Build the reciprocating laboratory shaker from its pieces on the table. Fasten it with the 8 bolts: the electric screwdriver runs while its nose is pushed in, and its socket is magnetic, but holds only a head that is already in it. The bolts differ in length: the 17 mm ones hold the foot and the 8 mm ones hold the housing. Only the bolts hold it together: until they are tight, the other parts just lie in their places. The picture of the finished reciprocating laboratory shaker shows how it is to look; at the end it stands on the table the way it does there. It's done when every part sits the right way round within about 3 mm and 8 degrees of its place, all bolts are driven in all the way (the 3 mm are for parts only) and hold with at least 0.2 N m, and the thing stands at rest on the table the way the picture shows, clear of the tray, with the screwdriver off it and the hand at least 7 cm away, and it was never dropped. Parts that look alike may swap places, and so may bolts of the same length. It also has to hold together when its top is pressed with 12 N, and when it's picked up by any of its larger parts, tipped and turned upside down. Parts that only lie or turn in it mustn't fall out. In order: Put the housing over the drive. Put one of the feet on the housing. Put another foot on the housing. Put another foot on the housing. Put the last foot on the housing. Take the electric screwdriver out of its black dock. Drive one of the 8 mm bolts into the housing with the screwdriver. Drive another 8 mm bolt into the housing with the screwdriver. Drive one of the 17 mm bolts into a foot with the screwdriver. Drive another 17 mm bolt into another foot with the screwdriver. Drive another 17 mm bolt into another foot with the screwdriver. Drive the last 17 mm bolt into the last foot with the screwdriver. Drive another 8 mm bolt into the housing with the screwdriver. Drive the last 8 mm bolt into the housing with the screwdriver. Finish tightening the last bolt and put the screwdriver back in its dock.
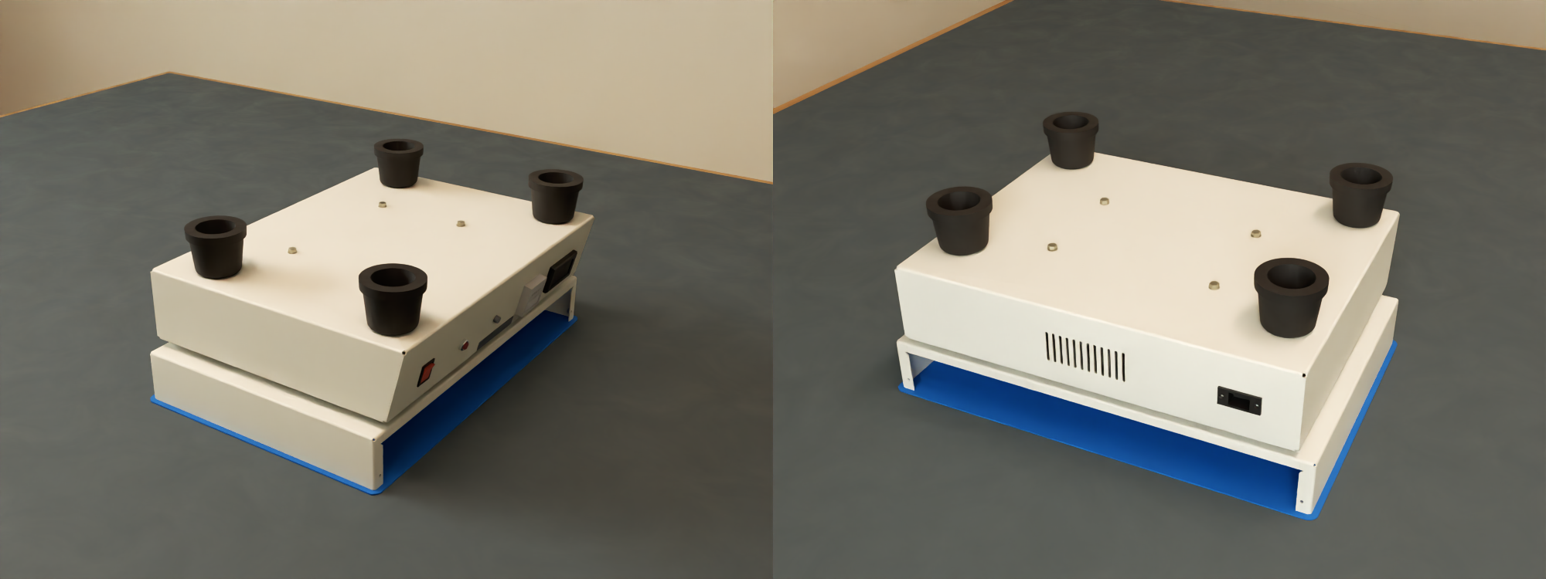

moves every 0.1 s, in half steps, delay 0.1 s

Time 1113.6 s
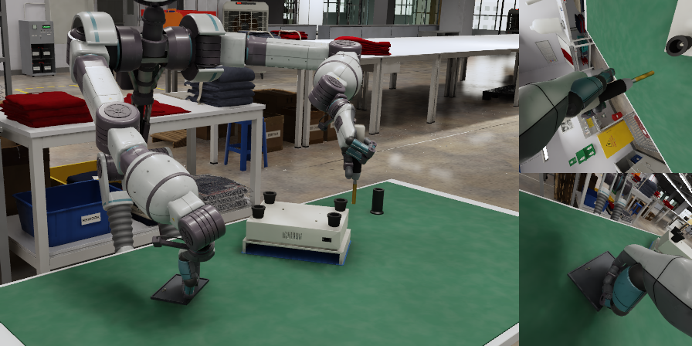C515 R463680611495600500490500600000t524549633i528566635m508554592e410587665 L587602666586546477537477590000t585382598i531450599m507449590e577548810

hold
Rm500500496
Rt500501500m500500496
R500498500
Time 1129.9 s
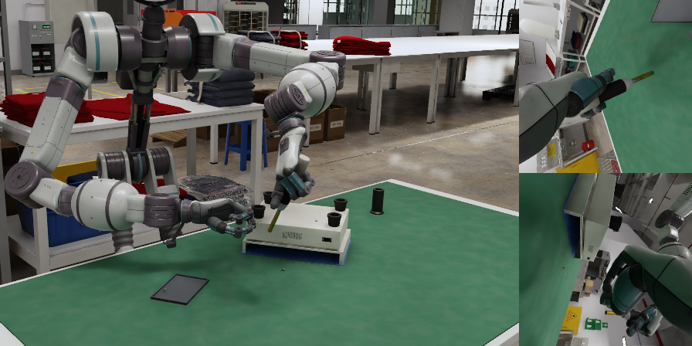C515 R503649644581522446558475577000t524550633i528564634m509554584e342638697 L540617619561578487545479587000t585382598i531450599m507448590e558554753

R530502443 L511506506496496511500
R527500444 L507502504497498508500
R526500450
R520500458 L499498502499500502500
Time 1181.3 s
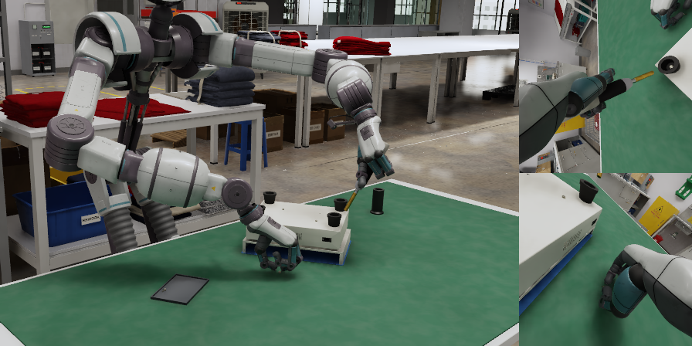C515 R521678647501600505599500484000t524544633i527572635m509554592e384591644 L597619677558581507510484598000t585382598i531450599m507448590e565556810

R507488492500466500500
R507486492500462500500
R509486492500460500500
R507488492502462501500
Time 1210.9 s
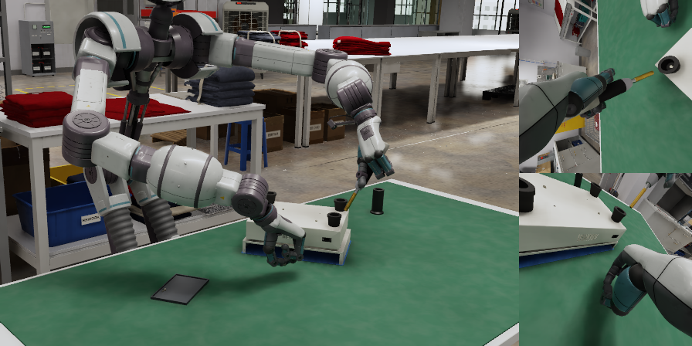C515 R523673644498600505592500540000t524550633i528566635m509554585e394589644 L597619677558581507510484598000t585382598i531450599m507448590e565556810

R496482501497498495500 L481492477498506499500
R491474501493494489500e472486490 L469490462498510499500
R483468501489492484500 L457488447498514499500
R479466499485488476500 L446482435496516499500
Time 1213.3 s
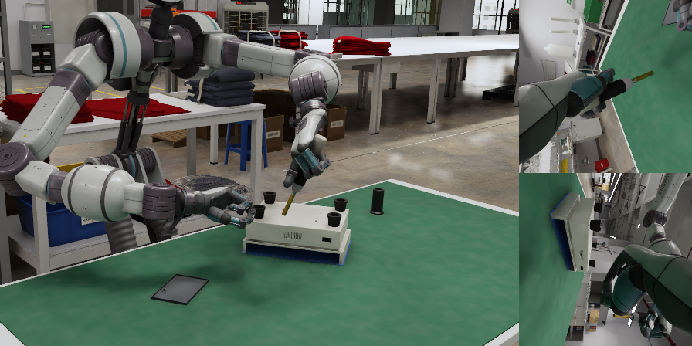C515 R502638641593529476532473591000t524550633i528566635m509554585e341622671 L547604614557576467559490580000t585382598i531450599m507448590e545553763

R494496498493496489500
hold
R500500500
hold
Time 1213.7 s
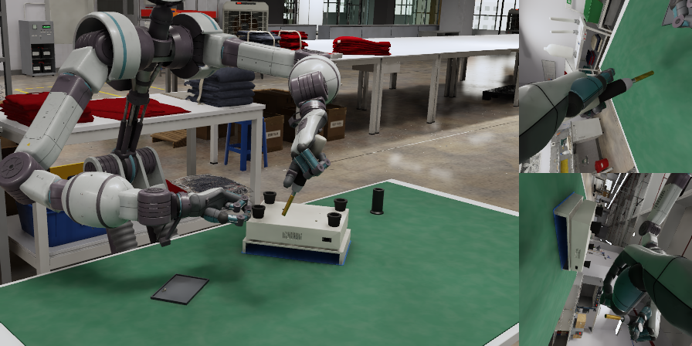C515 R501637640595522478528475593000t524550633i528566635m509554585e342625674 L547604614557576467559490580000t585382598i531450599m507448590e545553763

R499500502
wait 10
Rt501501500
hold
hold
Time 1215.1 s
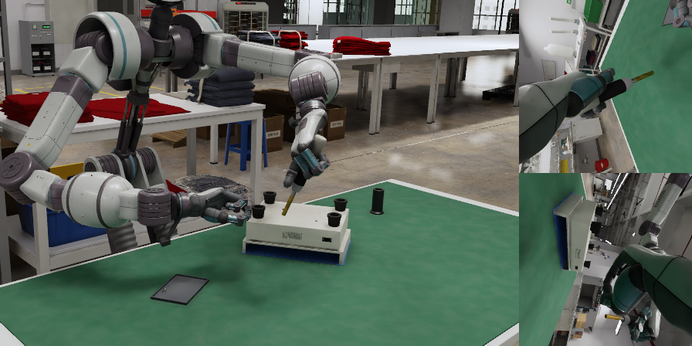C515 R501637640595522478528475593000t525550633i528566635m509554585e342625674 L547604614557576467559490580000t585382598i531450599m507448590e545553763

hold
hold
Rt500501500
hold
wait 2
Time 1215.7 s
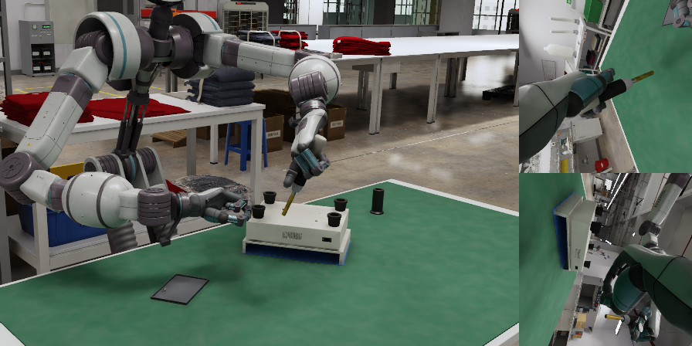C515 R501637640595522478528475593000t525550633i528566635m509554585e342625674 L547604614557576467559490580000t585382598i531450599m507448590e545553763

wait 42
R503500499 L499498502502498501500
R509498492 L499496502502496501500
R520498484 L501496504504490499500
R533498471 L504498508508482501500
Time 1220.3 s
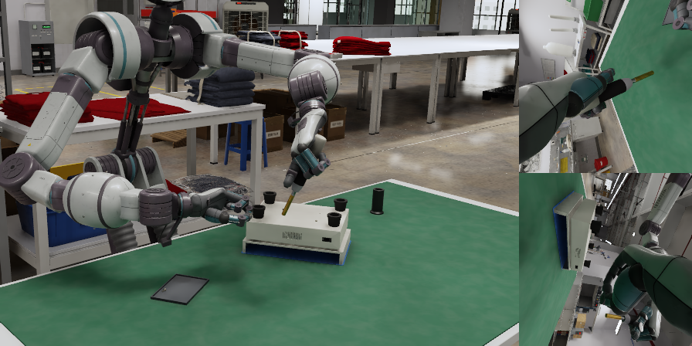C515 R502637639595522478528475593000t525550633i528566635m509554585e344626674 L547604615558576470556489582000t585382598i531450599m507448590e545553762

R544498462 L503500510510476501500
R554500453 L506500515513470500500
R557500452e572498476 L505500516513468500500
R553500457 L504498514511470499500
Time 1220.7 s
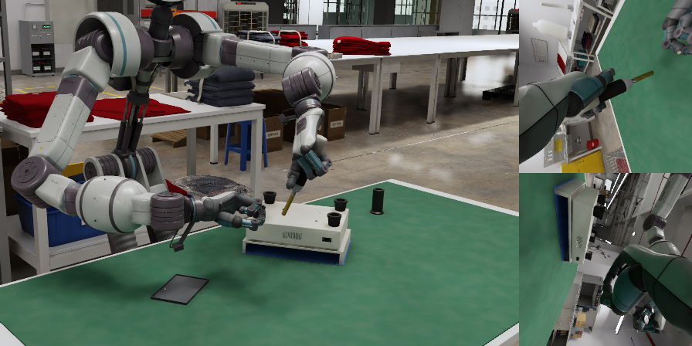C515 R514637629595522478527475593000t525550633i528566635m509554585e358627670 L549604618563577490537482591000t585382598i531450599m507448590e542550759

R541498465 L502500511509476499500
R529498476 L503498510506482500500
R518496485 L502496507504490501500
L501496504504496501500
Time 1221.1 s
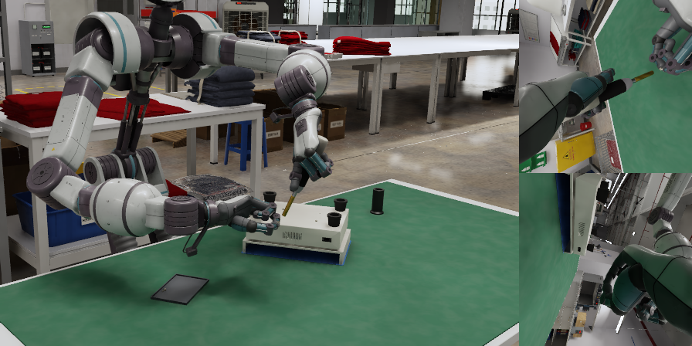C515 R520637624595522478527475593000t525550633i528566635m509554585e367627668 L549604620564577499527478594000t585382598i531450599m507448590e540548756

Le499492497
hold
hold
L498498499499500502500
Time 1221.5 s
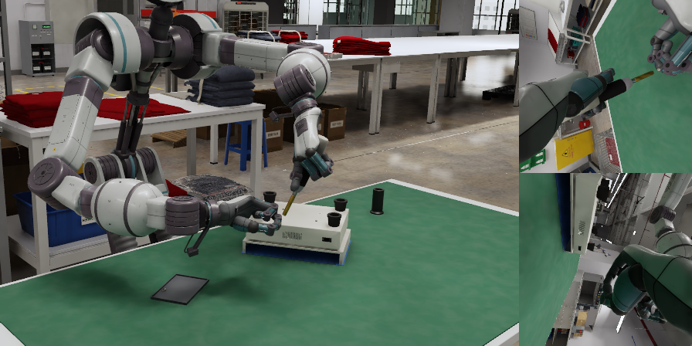C515 R520637624595522478528475593000t525550633i528566635m509554585e367627668 L549604620564577500527477594000t585382598i531450599m507448590e540547755

L500498500
hold
hold
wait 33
Rt499501500
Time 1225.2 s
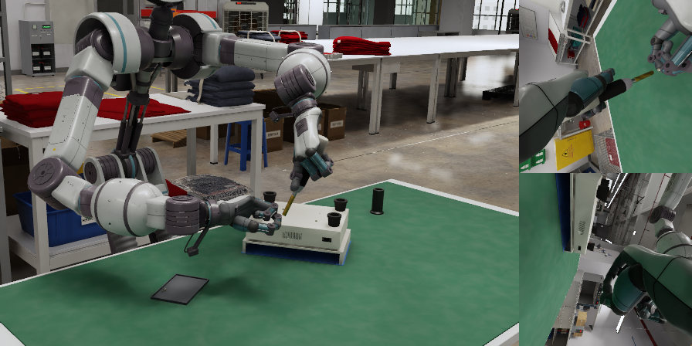C515 R520637624595522478528475593000t525550633i528566635m509554585e367627668 L549604620564577500527478594000t585382598i531450599m507448590e540547755

hold
hold
hold
hold
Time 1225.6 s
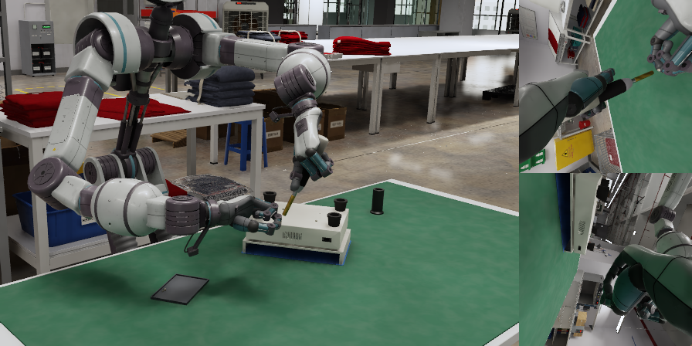C515 R520637624595522478528475593000t524550633i528566635m509554585e367627668 L549604620564577500527478594000t585382598i531450599m507448590e540547755

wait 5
Rt501501500
hold
hold
L495502496502502501500
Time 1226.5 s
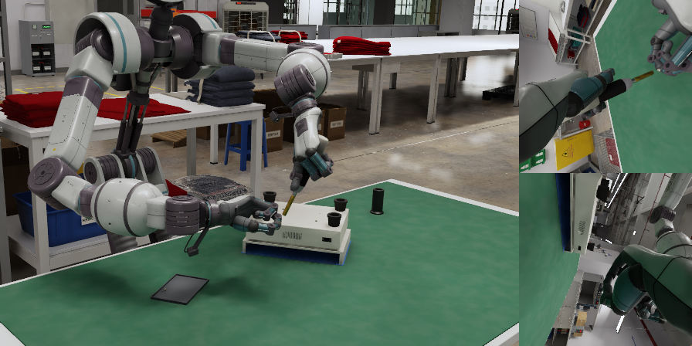C515 R520637624595522478528475593000t524550633i528566635m509554585e367627668 L550604620564577500527478594000t585382598i531450599m507448590e540547755

L492510491506506502500
R500500500 L492516487508508503500
L492516485508508503500
L493512489
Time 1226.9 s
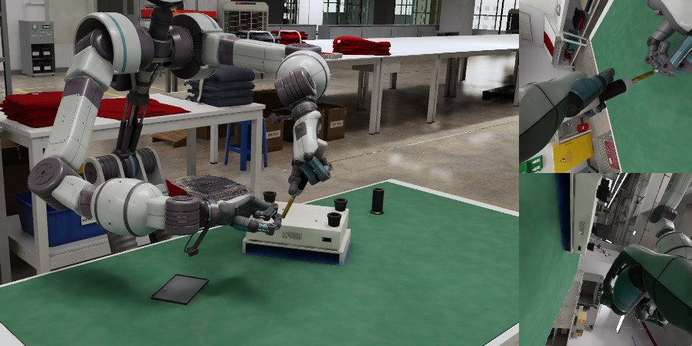C515 R520637624595522478528475593000t524550633i528566635m509554585e367627668 L548608618563578501531474591000t585382598i531450599m507448590e537549752

L497508497
L499504502
L499504502
L497502501500502500500
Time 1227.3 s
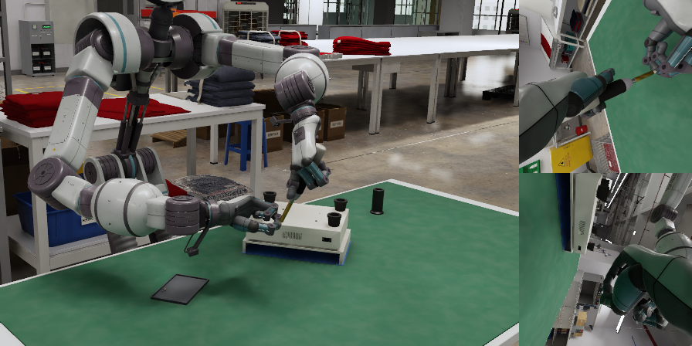C515 R520637624595522478528475593000t524550633i528566635m509554585e367627668 L548609618563578501532473591000t585382598i531450599m507448590e536550751

L493500502499502497500
L487494500497506497500
L486492497493512496500
L484490503497504490500
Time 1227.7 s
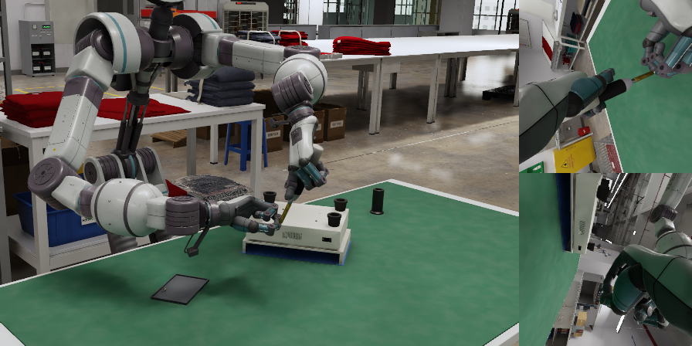C515 R520637624595522478528475593000t525550633i528566635m509554585e367627668 L546609617565576496535474590000t585382598i531450599m507448590e537550753

L484488511501488485500e491478489
R500498500 L478484514504476482500
L478482516503472480500
L475486511498488480500
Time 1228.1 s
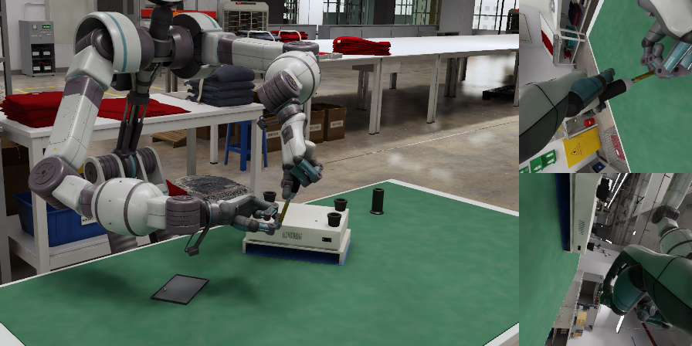C515 R520637624595522478528475593000t525550633i528566635m509554585e367626668 L543606620574567505521470593000t585382598i531450599m507448590e535545750

L476484502495506484500
L487488502495512490500
hold
L497498501
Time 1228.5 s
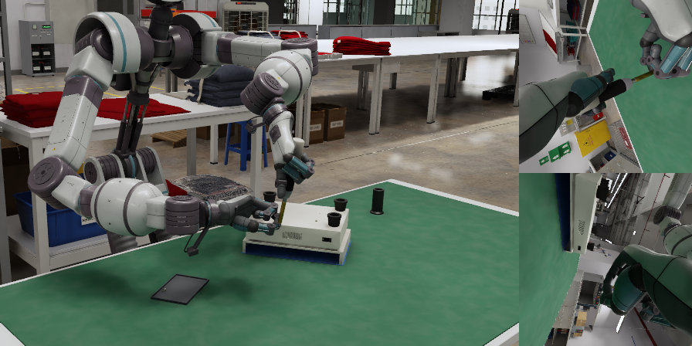C515 R520637624595522478528475593000t525550633i528566635m509554585e367627668 L540604620580560500522471593000t585382598i531450599m507448590e535544751

L496496499500500500500
L494492498
L494488500498500499500
L496484501498500499500
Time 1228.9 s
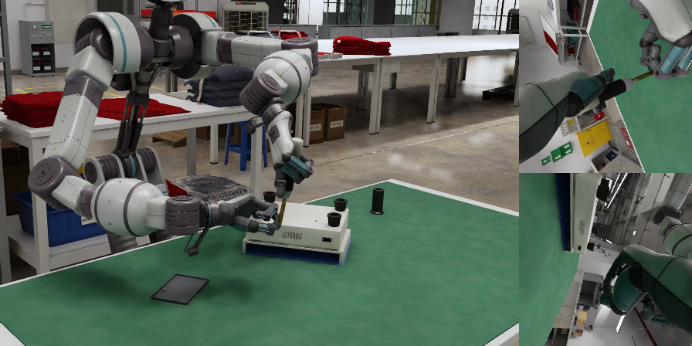C515 R520637624595522478528475593000t525550633i528566635m509554585e367626668 L540603620581559500522471593000t585382598i531450599m507448590e535543751

L497484501499500497500
Rt500501499i500499500 L498480499
L499474497e499480497
L501472498
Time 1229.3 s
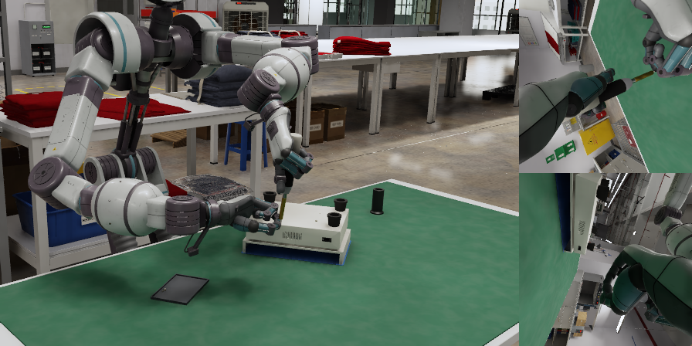C515 R520637624595522478528475593000t525551633i528565635m509554585e367627668 L540598620582557499521471593000t585382598i531450599m507448590e535541750

L503476499
L502486501
hold
hold
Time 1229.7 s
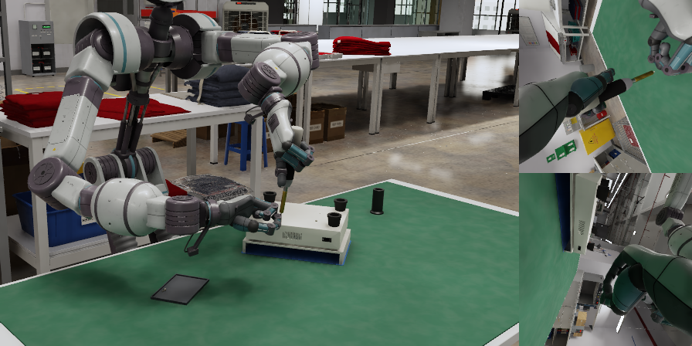C515 R520637624595522478528475593000t525551633i528565635m509554585e367627668 L540596620582558499521471593000t585382598i531450599m507448590e535539750

hold
hold
hold
hold
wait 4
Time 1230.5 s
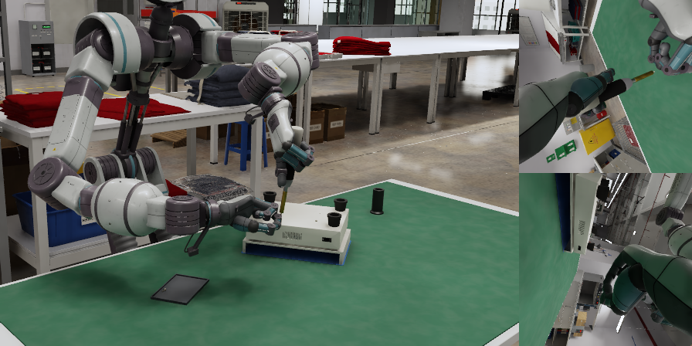C515 R520637624595522478528475593000t525551633i528565635m509554585e367627668 L540596620582558500521471593000t585382598i531450599m507448590e535539750

hold
hold
hold
hold
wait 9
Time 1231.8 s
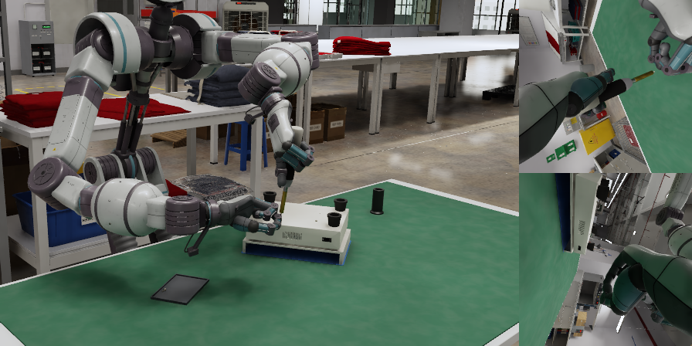C515 R520637624595522478528475593000t525551633i528565635m509554585e367627668 L540596620582558500521471593000t585382598i531450599m507448590e535539750

hold
hold
hold
hold
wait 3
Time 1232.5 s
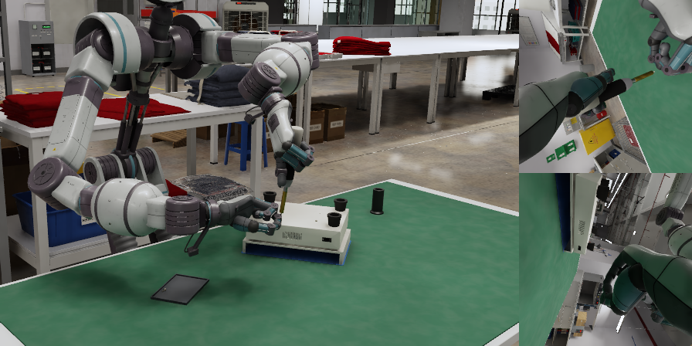C515 R520637624595522478528475593000t525551633i528565635m509554585e367627668 L540596620582558500521471593000t585382598i531450599m507448590e535539750

hold
hold
hold
hold
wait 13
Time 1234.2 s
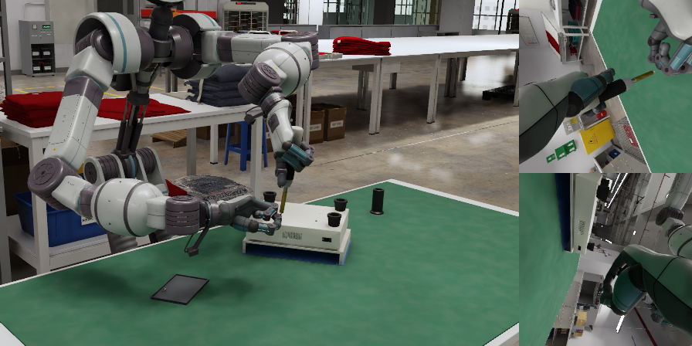C515 R520637624595522478528475593000t525551633i528565635m509554585e367627668 L540596620582558500521471593000t585382598i531450599m507448590e535539750

hold
hold
hold
hold
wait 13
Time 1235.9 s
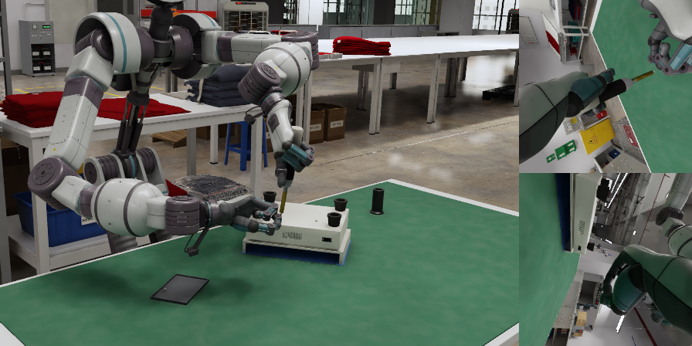C515 R520637624595522478528475593000t525551633i528565635m509554585e367627668 L540596620582558500521471593000t585382598i531450599m507448590e535539750

hold
hold
hold
hold
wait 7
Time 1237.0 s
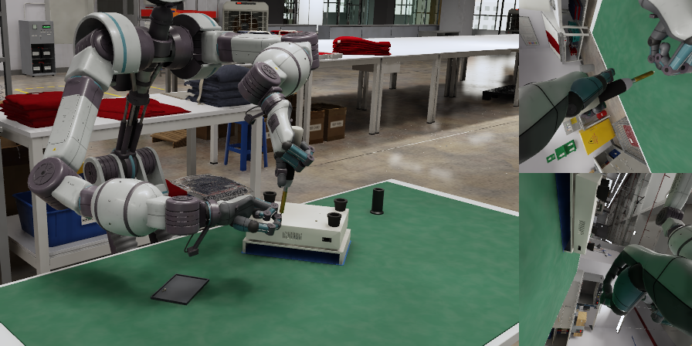C515 R520637624595522478528475593000t525551633i528565635m509554585e367627668 L540596620582558500521471593000t585382598i531450599m507448590e535539750

hold
hold
hold
hold
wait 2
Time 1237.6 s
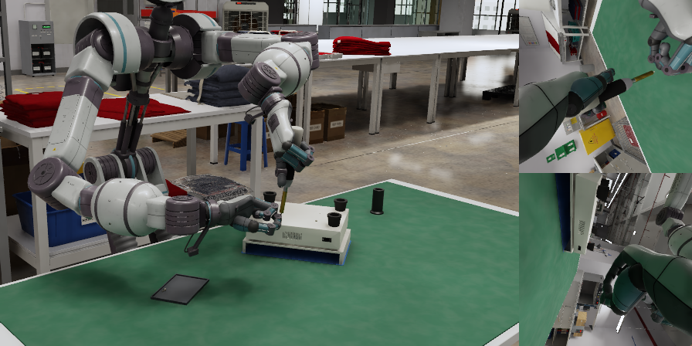C515 R520637624595522478528475593000t525551633i528565635m509554585e367627668 L540596620582558500521471593000t585382598i531450599m507448590e535539750

hold
hold
hold
hold
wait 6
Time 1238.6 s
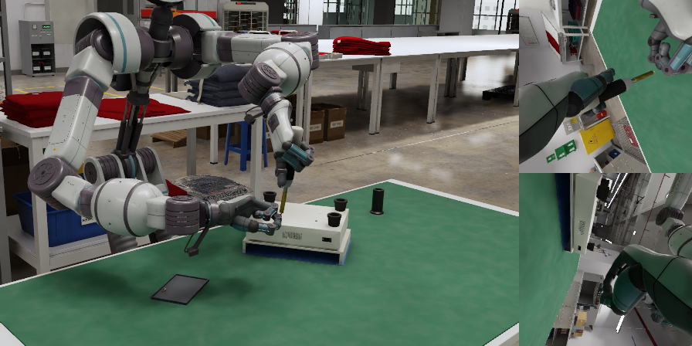C515 R520637624595522478528475593000t525551633i528565635m509554585e367627668 L540596620582558500521471593000t585382598i531450599m507448590e535539750

hold
hold
hold
hold
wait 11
